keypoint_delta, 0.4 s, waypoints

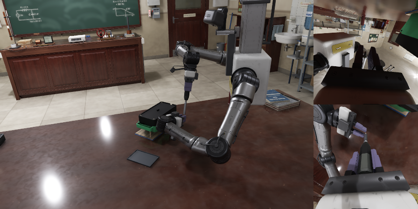R 150 483 1285, -16 97 -18, 7 19 98, 29. L 112 650 1242, 65 22 73, -75 1 66, 16. Base. Camera 779, -2 41 91, 100 6 0

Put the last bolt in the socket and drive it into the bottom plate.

R500477509502505529498494473 L478467463487535498500535487 B500500500
